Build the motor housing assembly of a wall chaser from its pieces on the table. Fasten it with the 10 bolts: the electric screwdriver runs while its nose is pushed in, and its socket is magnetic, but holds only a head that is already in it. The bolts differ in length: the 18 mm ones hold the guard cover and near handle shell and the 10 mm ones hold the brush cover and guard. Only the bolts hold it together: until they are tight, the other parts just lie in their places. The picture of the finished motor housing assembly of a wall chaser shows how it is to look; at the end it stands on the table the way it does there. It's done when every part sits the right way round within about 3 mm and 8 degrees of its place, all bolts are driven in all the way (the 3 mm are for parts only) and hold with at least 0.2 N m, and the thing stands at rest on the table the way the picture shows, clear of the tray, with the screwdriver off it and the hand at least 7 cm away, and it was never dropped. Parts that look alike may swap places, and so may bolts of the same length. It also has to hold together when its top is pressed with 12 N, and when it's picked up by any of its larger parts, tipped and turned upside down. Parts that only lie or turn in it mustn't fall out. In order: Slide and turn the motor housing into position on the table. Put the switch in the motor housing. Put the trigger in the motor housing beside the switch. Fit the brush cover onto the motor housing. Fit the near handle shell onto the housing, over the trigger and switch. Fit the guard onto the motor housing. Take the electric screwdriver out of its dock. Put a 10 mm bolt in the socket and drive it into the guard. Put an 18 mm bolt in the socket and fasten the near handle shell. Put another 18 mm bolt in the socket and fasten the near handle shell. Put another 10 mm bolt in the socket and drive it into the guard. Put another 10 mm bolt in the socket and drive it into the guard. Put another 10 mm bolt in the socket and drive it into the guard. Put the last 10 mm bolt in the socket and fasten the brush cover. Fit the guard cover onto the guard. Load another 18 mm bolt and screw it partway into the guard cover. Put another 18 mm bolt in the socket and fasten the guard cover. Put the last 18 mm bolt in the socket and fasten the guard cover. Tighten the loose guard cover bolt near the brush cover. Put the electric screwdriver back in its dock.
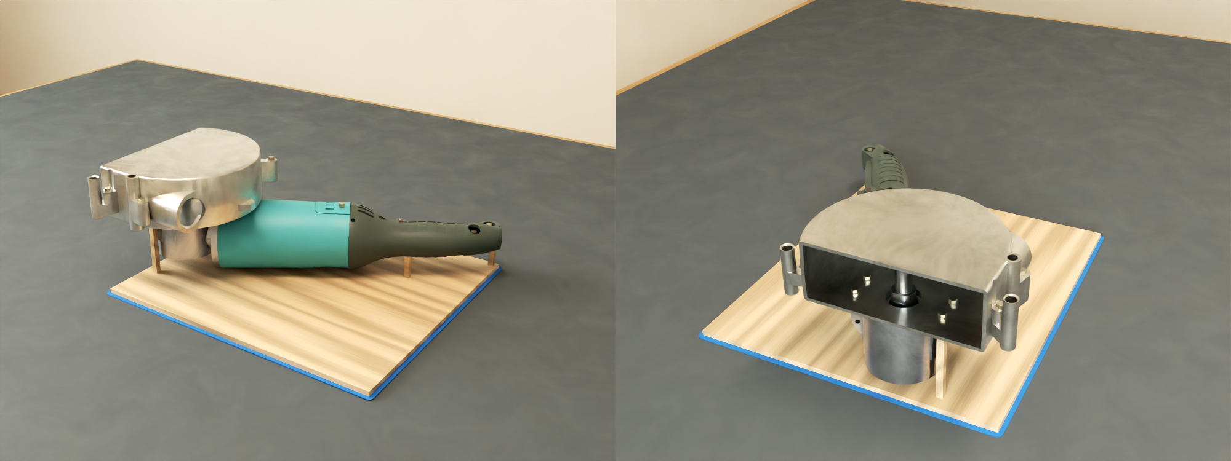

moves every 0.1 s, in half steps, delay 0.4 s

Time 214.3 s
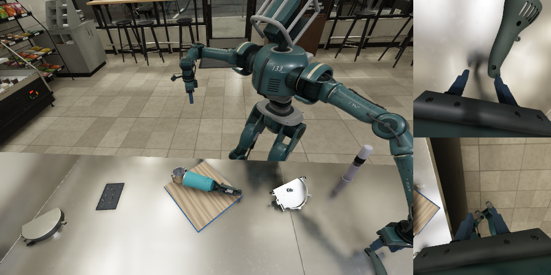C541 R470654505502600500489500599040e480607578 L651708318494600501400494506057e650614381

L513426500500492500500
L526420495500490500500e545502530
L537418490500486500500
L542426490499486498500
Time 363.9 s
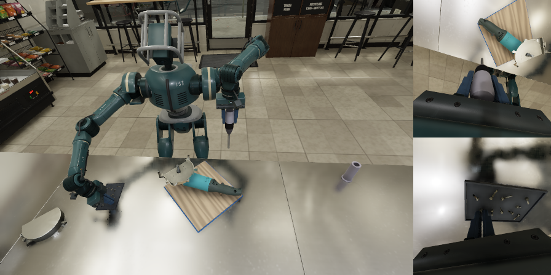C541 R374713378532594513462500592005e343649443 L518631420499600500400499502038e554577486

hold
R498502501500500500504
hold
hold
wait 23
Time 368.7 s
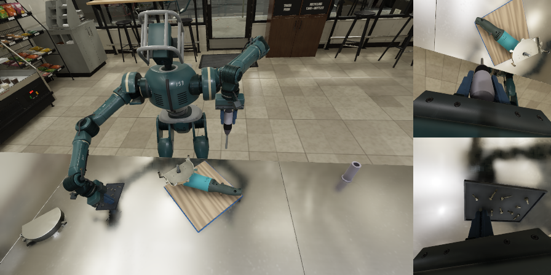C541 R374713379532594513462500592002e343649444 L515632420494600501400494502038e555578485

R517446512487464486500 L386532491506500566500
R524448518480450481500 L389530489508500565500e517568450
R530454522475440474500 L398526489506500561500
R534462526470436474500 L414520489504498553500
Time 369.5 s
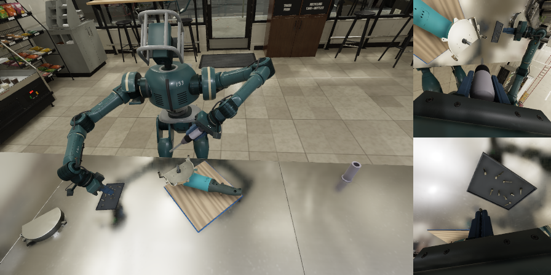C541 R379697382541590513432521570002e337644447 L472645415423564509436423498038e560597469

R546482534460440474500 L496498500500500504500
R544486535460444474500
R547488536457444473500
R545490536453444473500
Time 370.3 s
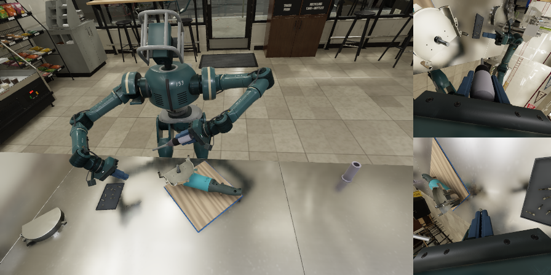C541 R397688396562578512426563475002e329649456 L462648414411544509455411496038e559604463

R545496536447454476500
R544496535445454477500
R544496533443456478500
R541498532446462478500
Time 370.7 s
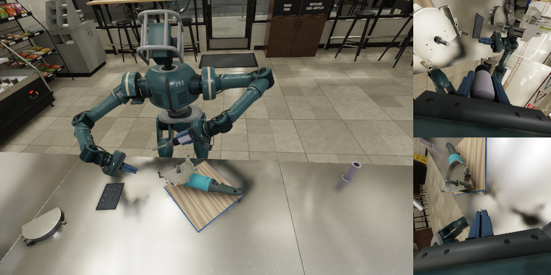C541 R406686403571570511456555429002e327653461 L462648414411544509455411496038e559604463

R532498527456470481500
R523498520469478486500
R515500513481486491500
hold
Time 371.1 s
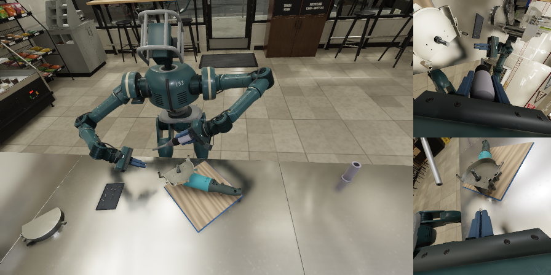C541 R416685411579561510492526404002e327658464 L462648414411544509455411496038e559604463

hold
hold
R500500500498500501500
hold
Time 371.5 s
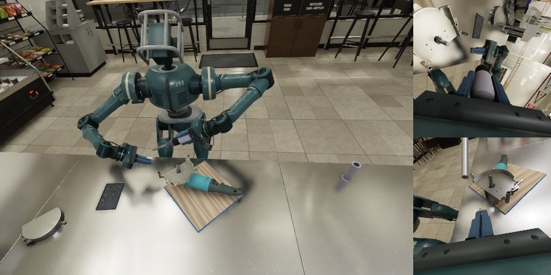C541 R421685415583554509510501401002e327662467 L462648414411544509455411496038e559604463

hold
hold
hold
hold
hold
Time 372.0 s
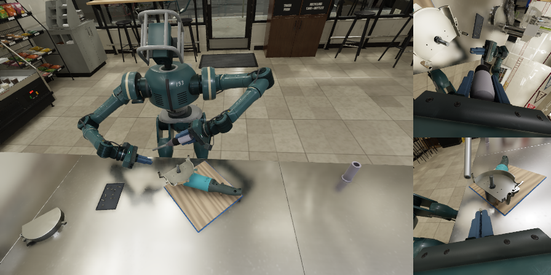C541 R421685415583554509511499401002e327662467 L462648414411544509455411496038e559604463

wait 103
L505498502499502498500
L514496507495502494500
L531490514488506483500
L553484524480512470500
L573480535472518458500
L592480543468524449500
L603478547467530443500
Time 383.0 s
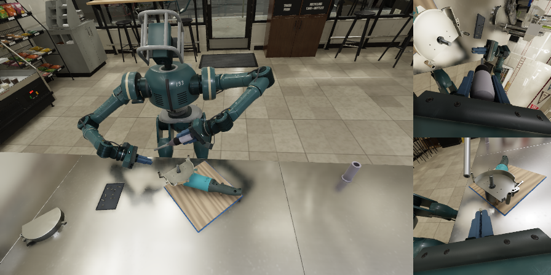C541 R421685415583554509511499401002e327662467 L464648415413548509452412499038e560603464

L606476548471532441500
L606474548474534439500
L609474547479536439500
L603474543483536444500
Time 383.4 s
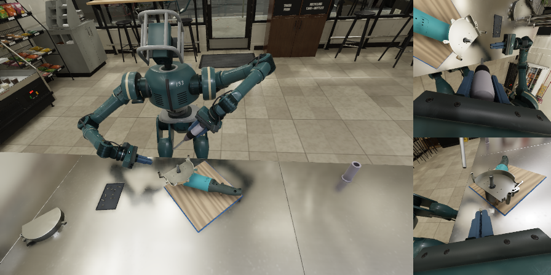C541 R421685415583554509511499401002e327662467 L480644422434575507428434524037e562593475

L592474537488532450500
L570476527492524459500
L543484518496516473500
L522490510498510486500e501502506
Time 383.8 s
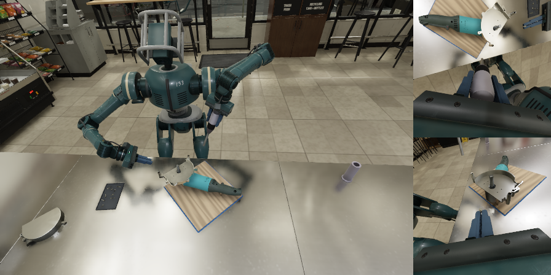C541 R421685415583554509511499401002e327662467 L502639432473596503418475552037e563586489

hold
hold
L500498500
hold
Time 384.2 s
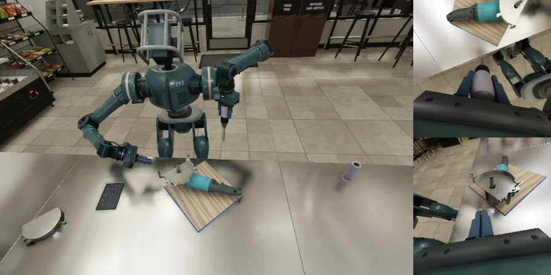C541 R421685415583554509511499401002e327662467 L515636438498600501424498565038e563584496

hold
hold
L500496500499500498500
hold
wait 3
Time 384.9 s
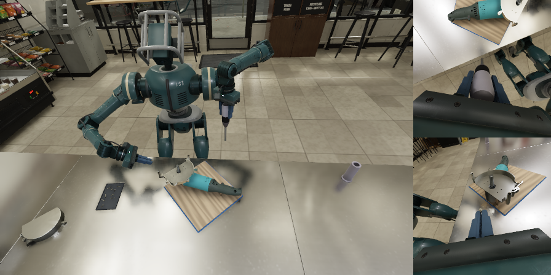C541 R421685415583554509511499401002e327662467 L515635438499600500425499566038e564585496

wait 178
L504500498498500501500
L510504493496500500500
L525508487488500499500
L542514476479500498500
L558522469471500500500
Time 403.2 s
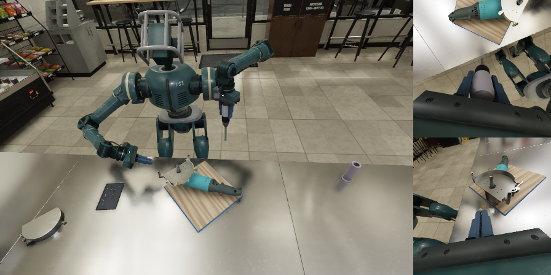C541 R421685415583554509511499401002e327662467 L516635438500600500425500566038e563585496

L569528464467500500500
L575530461465500501500
L576528459464500499500
L577528456464500499500
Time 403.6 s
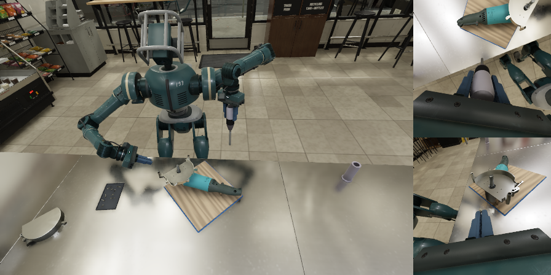C541 R421685415583554509511499401002e327662467 L522638434500599489425508566038e567590498

L577528456464500499500
L571530459468500497500e493670494
L564534462469498494500
L553534467474498492500
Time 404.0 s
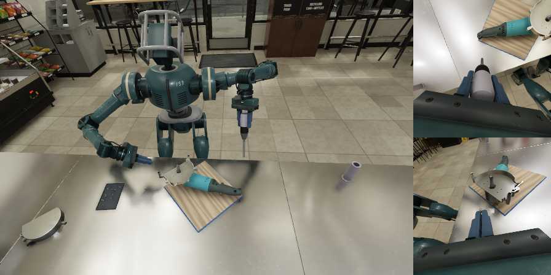C541 R421685415583554509511499401002e327662467 L538645426500593464425524562038e577613505

L540536468477498493500
L525530464482498495500
L508522461488498497500
L490514454491500500500
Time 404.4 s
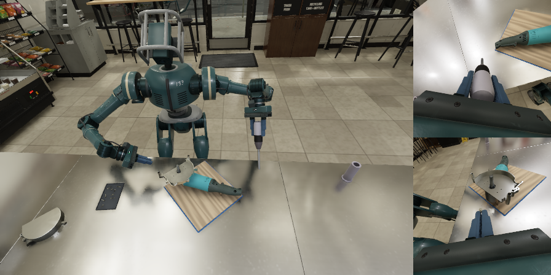C541 R421685415583554509511499401002e327661467 L552652417502582443426539554038e576647504

L472508449495502503500
L461502448497502503500
L456498452500502504500
L454490462503502505500e499482445
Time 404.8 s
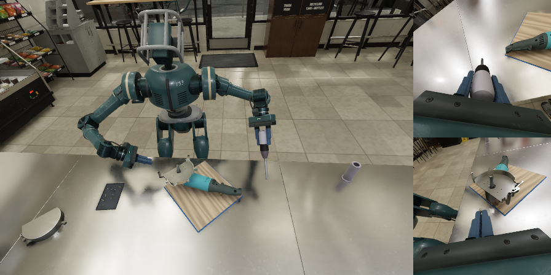C541 R421685415583555509511499401002e327661467 L556658409505575435426547549038e573658505

L448480473506502508500
L438470484509502509500
L432462496510504508500
L427456503513504509500
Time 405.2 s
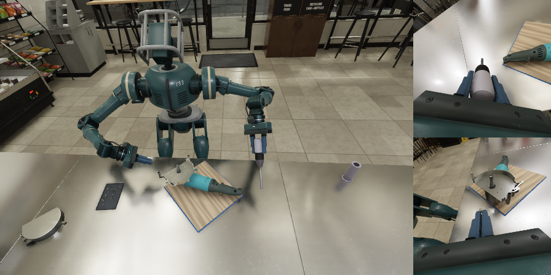C541 R421685415583555509511499401002e327661467 L548660398502575434426545549038e576648499

L424454506516504510500
L423454509517504508500e469476422
L422458512519504507500e474458433
L425462519520502504500e476448443
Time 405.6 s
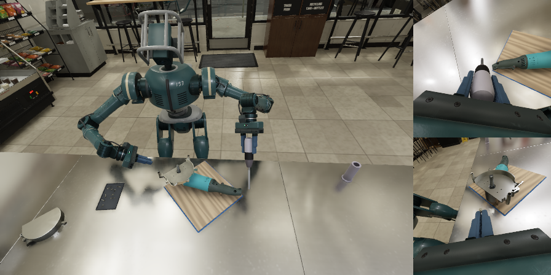C541 R421685415583555509511499401002e327662467 L535654396496580440424537554038e571652483

L427466527521502502500e474446448
L425470534523500498500e472444449
L425474539524500495500e469442451
L429476541526500495500e464438455
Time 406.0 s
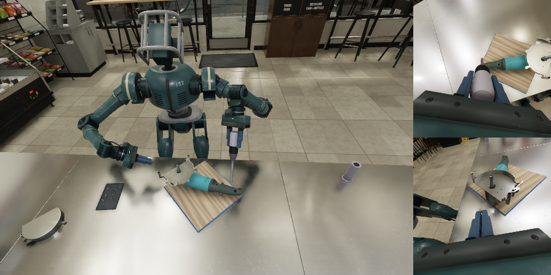C541 R421685415583554509511499401002e327662467 L519645398490587452424525560038e565647467

Re497496499 L427472542526500495500e462428460
L429472541526500495500e463420467
Re497506499 L429472541528500494500e455422470
L432470538524500495500e453428475
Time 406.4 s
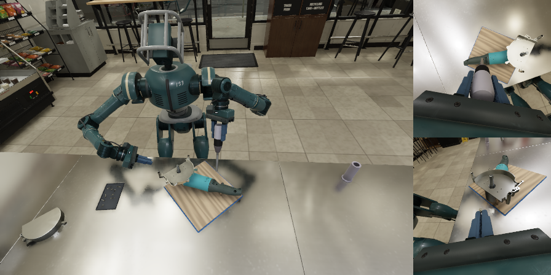C541 R421686415583554509511500401002e327662467 L503640405492594468425515564038e558635456

L438478533522500494500e452444478
L452480524518500496500e461456483
L467488519512500497500
L483492510506500499500
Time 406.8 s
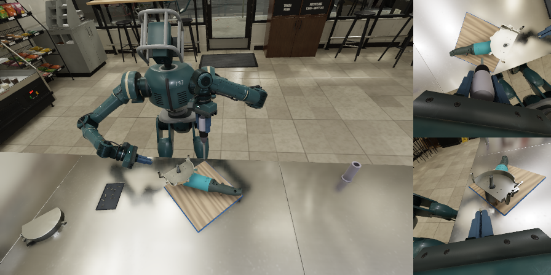C541 R421686415583555509511499401002e327660467 L488634414497599488425505566038e550619448

L493496503e494492501
hold
hold
hold
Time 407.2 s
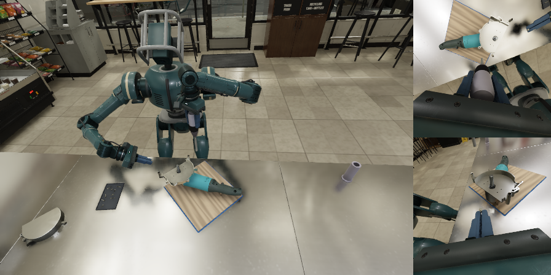C541 R421685415583554509511499401002e327661467 L479631419500600499425501566038e542610444

hold
hold
hold
hold
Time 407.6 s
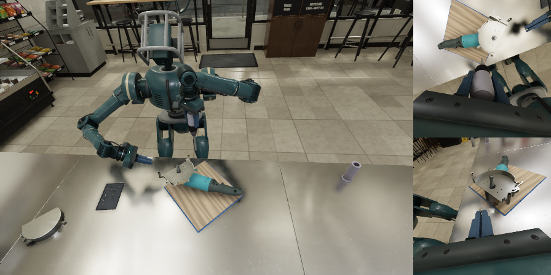C541 R421685415583554509511499401002e327662467 L478631419500600500425500566038e541609444

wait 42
L498498501
L489496501500502500500
L476494500500504500500e485480496
L454490497500506500500e470458496
L432486496500510500500e454444495
L412486494500512500500e434436495
L401488495500514500500e422430498
L394490494498514501500e412436501
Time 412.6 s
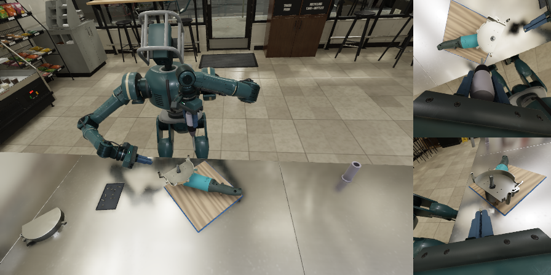C541 R421685415583554509511499401002e327661467 L476631419500600500426500567038e539608443

L392490495498514501500
L395498496498514501500
L397506497501514502500
L408516496501512502500e413504493
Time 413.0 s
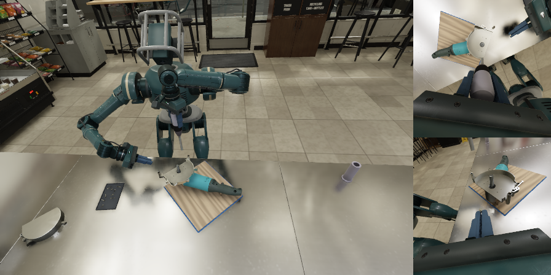C541 R421685415583554509511500401002e327661467 L459629417500600501432499573038e527595442

L421524495498510501500
L441532496498506501500
L462538498
L479538498501502502500
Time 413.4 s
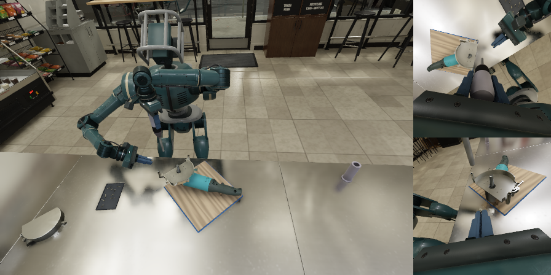C541 R421685415583555509511499401002e327661467 L437628416500600500439500579038e506591440

L490530498
L498518501500500500500
L501510502
R498498501
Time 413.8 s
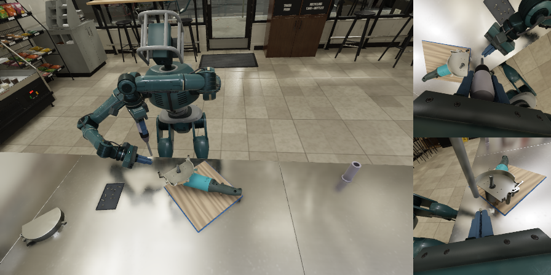C541 R421685415583554509511499401002e327661467 L424635415500600500443500582038e494593439

hold
hold
hold
hold
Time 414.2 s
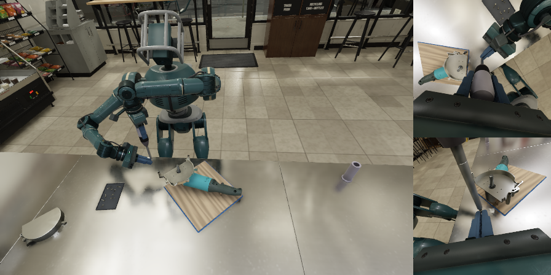C541 R421685415583554509511499401002e327661467 L423640415499600500444499583038e494596438

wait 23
L501500502
hold
L501502502
L500502500
L500504500
L500504500
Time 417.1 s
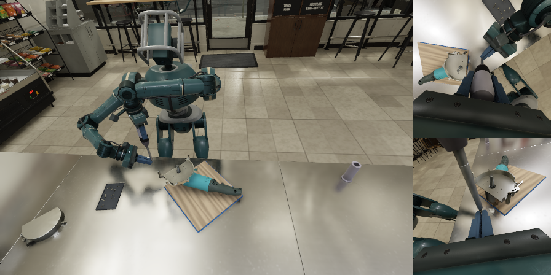C541 R421685415583554509511499401002e326661467 L423641415499600500444499583038e494596438

hold
L500502500
hold
L500500500
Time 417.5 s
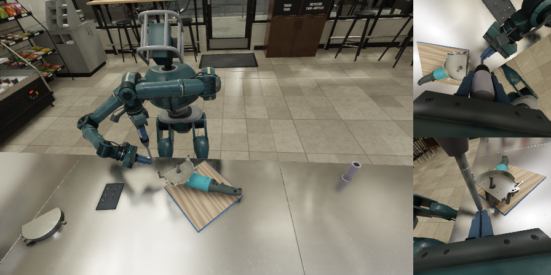C541 R421685415583554509511499401002e326661467 L423642415499600500444499583038e494596437

hold
hold
hold
Le500508496
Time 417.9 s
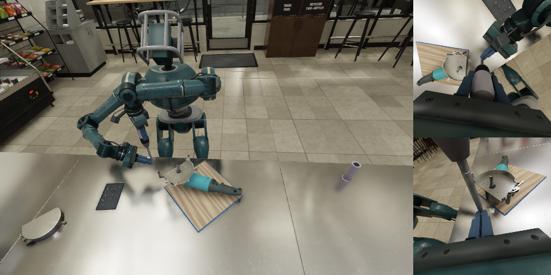C541 R421685415583555509511500401002e326661467 L423643415499600500444499583038e494596437

hold
hold
hold
hold
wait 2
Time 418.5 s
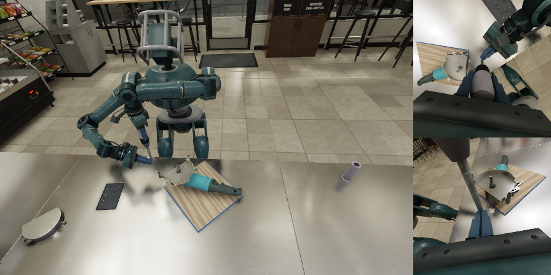C541 R421685415583555509511499401002e326661467 L423643415499600500444499583038e494598437

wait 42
R501500502500500500514
R501500502500500500510
R500500500
hold
hold
R496498500
R489494501 L501496502
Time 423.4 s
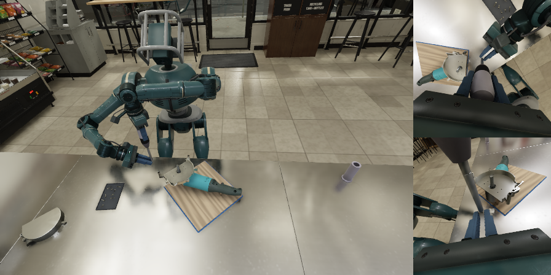C541 R421685415583555509511499401012e326661467 L423643415499600500444499583038e494598437

R479488498 L501492502
R468480497503500501500 L500488500
R456476491506502504500 L502480499
R447474489512504512500 L505474497
